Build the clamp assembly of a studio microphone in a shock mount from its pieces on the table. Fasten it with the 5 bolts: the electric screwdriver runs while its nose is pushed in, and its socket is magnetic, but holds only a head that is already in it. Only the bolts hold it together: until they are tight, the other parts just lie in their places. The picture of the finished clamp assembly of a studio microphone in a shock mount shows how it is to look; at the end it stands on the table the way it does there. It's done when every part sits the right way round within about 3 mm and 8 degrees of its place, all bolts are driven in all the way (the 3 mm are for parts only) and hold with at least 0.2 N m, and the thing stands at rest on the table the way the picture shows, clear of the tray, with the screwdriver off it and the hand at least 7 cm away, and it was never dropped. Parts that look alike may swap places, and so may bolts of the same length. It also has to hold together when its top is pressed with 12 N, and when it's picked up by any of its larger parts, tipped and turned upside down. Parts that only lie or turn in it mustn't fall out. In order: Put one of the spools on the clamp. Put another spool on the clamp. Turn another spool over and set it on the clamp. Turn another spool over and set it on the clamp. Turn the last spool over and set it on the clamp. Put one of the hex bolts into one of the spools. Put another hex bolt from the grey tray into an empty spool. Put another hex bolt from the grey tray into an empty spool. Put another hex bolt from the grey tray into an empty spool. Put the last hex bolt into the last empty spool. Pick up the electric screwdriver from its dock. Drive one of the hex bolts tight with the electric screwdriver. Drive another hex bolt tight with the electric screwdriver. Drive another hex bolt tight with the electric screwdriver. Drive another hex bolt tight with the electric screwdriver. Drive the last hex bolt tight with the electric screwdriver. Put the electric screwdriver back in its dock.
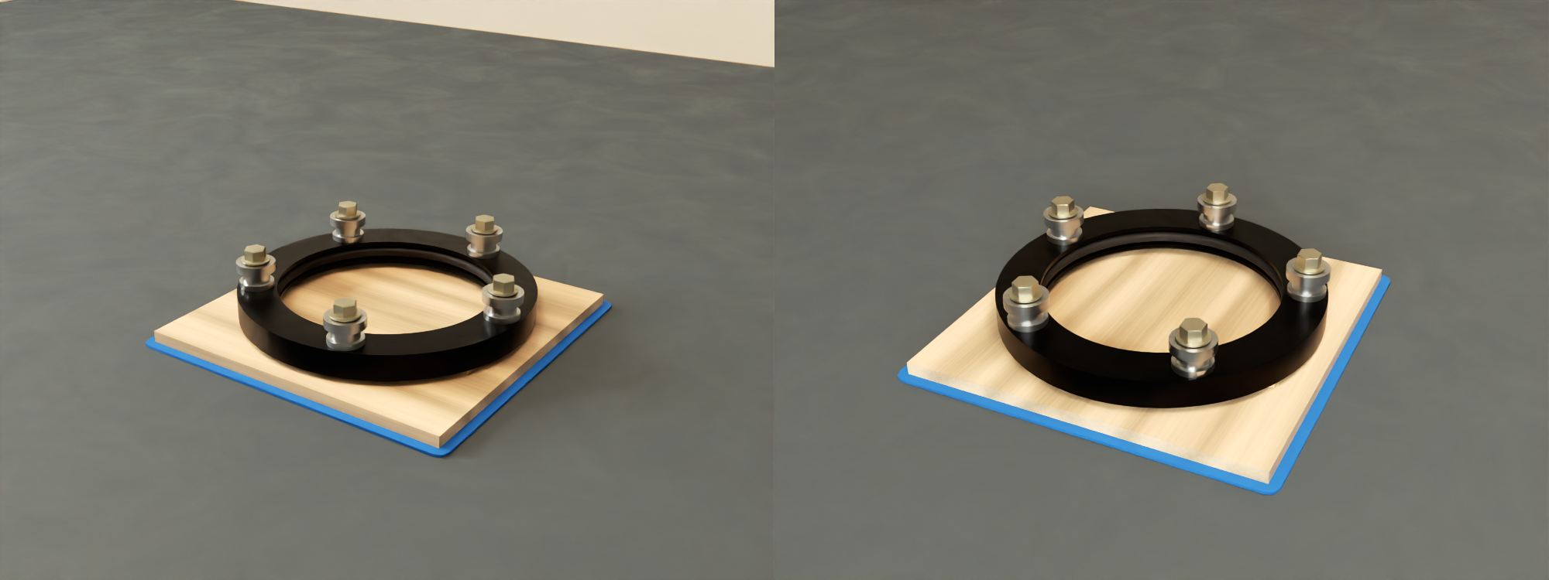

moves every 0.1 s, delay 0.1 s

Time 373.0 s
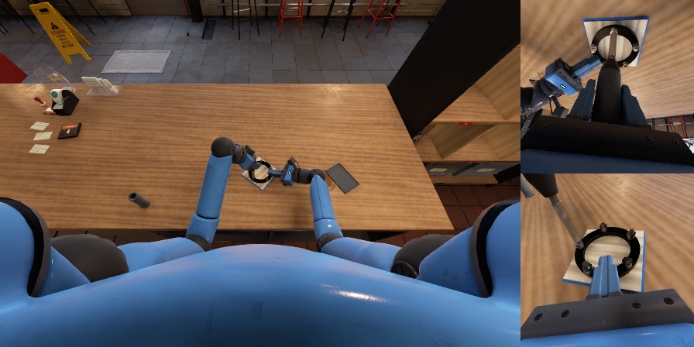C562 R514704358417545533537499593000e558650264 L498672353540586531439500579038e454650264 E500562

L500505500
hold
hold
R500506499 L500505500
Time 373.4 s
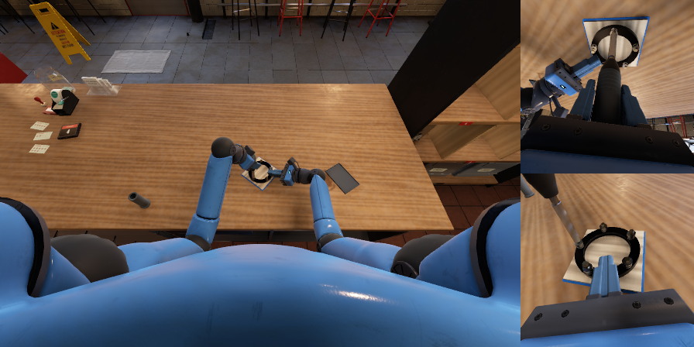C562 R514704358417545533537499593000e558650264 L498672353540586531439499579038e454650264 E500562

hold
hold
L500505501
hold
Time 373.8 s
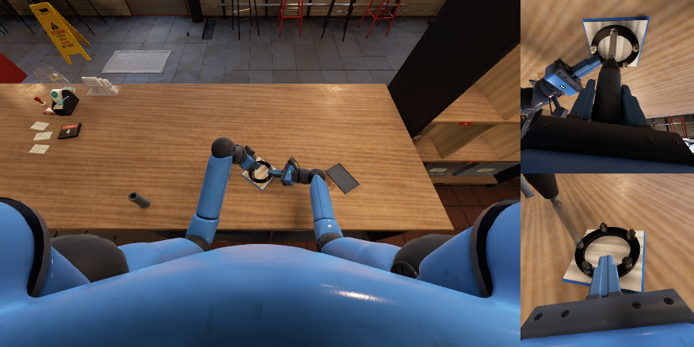C562 R514704358417544533537499593000e558650264 L498672353540586531439500579038e454650264 E500562

L501505500
hold
L500505500
hold
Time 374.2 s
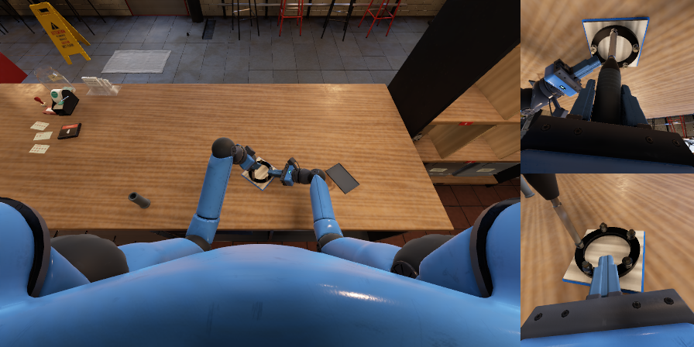C562 R514704358417544533537499593000e558650264 L498673353540586531439499579038e454650264 E500562

L500505501
hold
L500505500
hold
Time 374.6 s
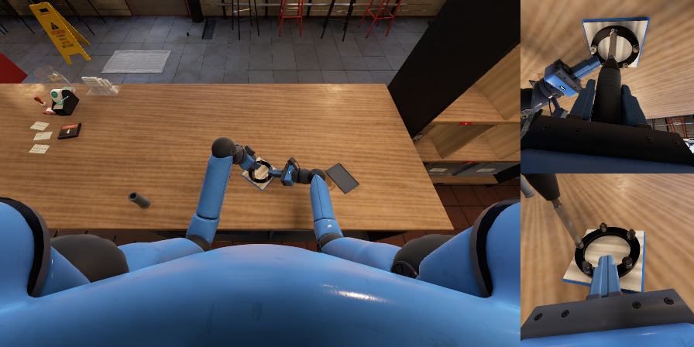C562 R514704358417544533537499593000e558650264 L498673353540586531439499579038e454650264 E500562

hold
hold
L500505501
hold
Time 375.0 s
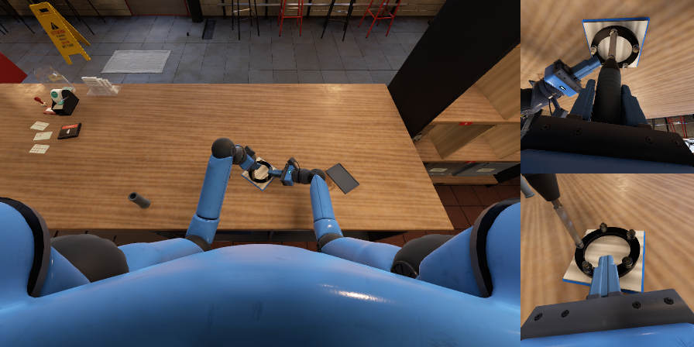C562 R514704358417544533537499593000e558650264 L498673353540586531439500579038e454650264 E500562

hold
L500504500
hold
hold
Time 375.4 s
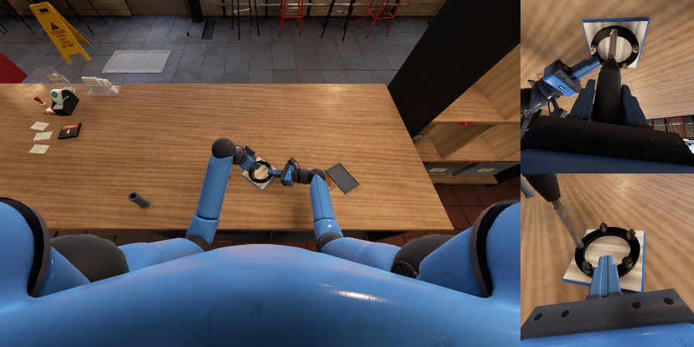C562 R514704358417544533537499593000e558650264 L498673353540586531439499579038e454650264 E500562

R499505499
hold
hold
R500505500
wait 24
L500502500499499500500
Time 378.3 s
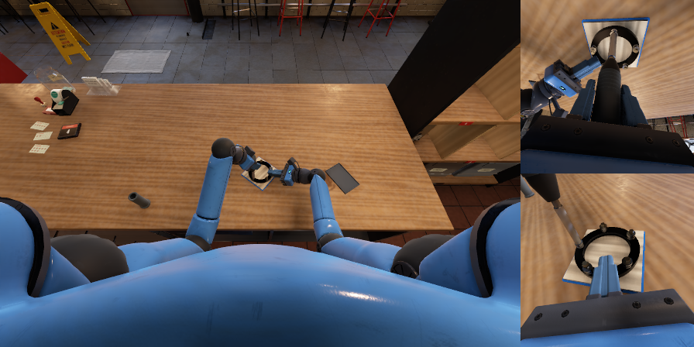C562 R514704358417545533537499593000e558650264 L498673353540586531439499579038e454650264 E500562

L500499500499498500500
L500495500
L501491500
L506484500499497500500
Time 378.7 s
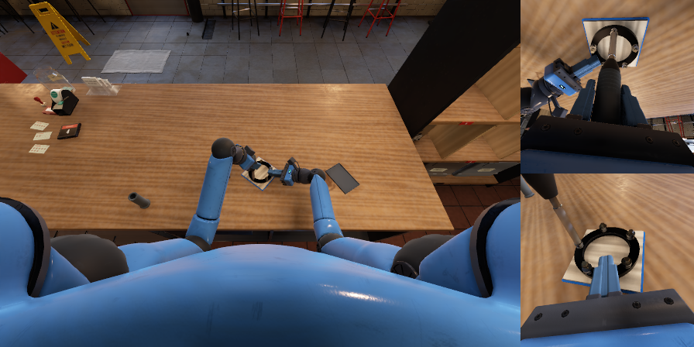C562 R514704358417545533537499593000e558650264 L498671353539586532438500578038e454650263 E500562

L513481500499495500500
L521488501500492500500
L528496501500490500500
L528500500500491500500
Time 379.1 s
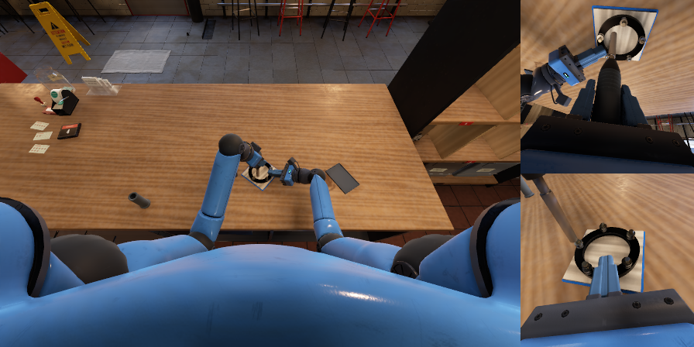C562 R514704358417545533537499593000e558650264 L506666353535587535429500571038e458650266 E500562

L523502500500494500500
L514505500500497500500
L506506500
L501504500
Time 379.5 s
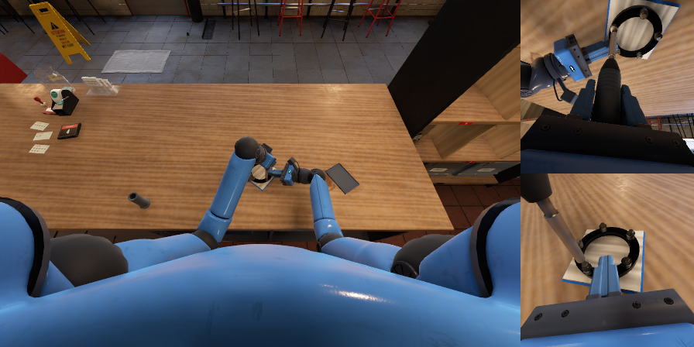C562 R514704358417545533537499593000e558650264 L513668352533587537425500566038e460649266 E500562

hold
L500500501
L500500501500499500500
hold
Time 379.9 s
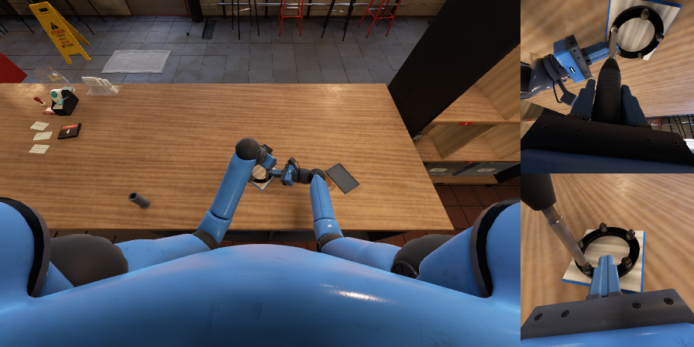C562 R514704358417545533537499593000e558650264 L513669353533587537425500566038e460649266 E500562

hold
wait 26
L500501501500498500500
L499504502500491500500
L498505502500489500500
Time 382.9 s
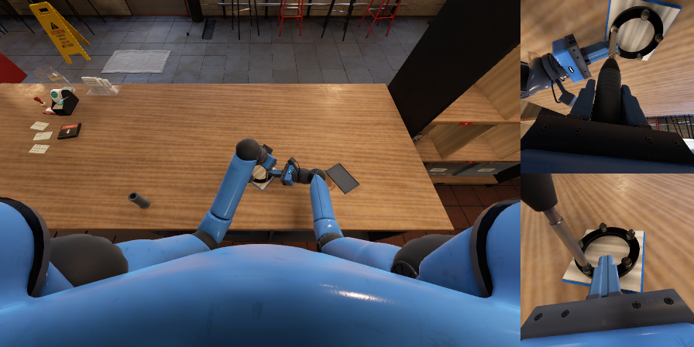C562 R514704358417545533537499593000e558650264 L513670353530587539421500561038e460649266 E500562

L499503501500496500500
L500500500500502500500
hold
hold
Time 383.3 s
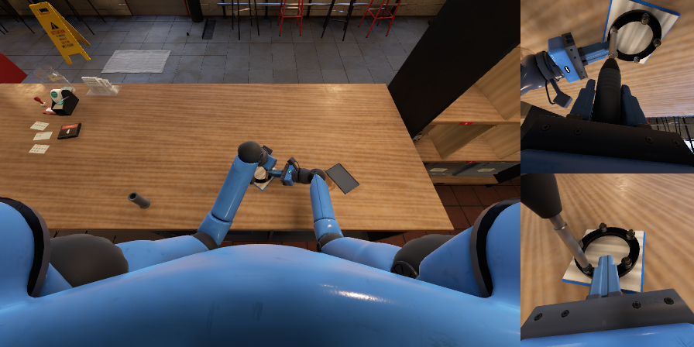C562 R514704358417545533537499593000e558650264 L513670353530587540419500559038e460650265 E500562

L501500500
hold
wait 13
L499500501
L499501501
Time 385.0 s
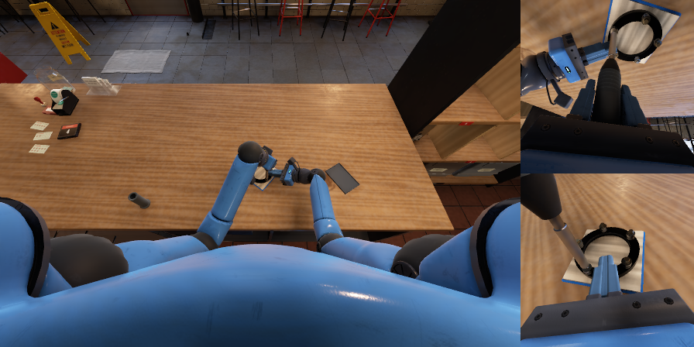C562 R514704358417545533537499593000e558650264 L513671353530587540420500559038e460650265 E500562

hold
hold
L500501500
R499506498
L501501500
